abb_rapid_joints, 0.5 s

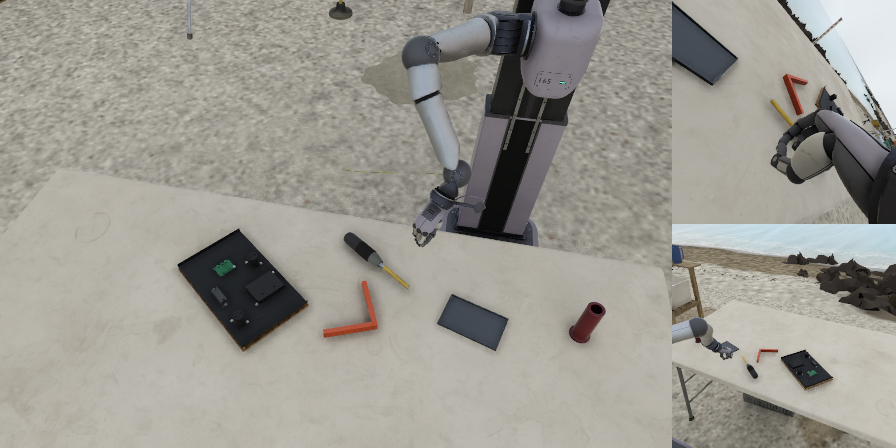R joints 106 45 33 100 46 51 -63, 524 -263 66, 0 0 -100, 81 -58 0, 0, tips 14 35 89, 16 45 91, 5 37 57, -8 35 51. Torso joints 803. Base. Camera 1402 -296 1125, -64 -15 -76, -21 98 -1
MoveAbsJ [106.2,45.0,33.2,100.1,45.7,50.7,-62.9], vmax, fine, tool0;
g_MoveTo 0.0;
Set_thumb [14.3,34.8,89.4];
Set_index [15.9,44.5,90.8];
Set_middle [5.3,37.2,56.9];
Set_ring [-8.4,34.9,50.5];
Set_torso [803.2];
Set_base [0.0,0.0,0.0];

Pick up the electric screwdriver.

MoveAbsJ [109.6,52.8,27.1,86.4,53.6,35.2,-82.0], vmax, fine, tool0;
Set_thumb [14.9,35.0,89.8];
Set_index [15.9,43.7,90.5];
Set_middle [5.2,37.4,56.4];
Set_ring [-8.4,34.8,50.6];
Set_torso [801.5];
Set_base [0.2,-0.1,0.0];
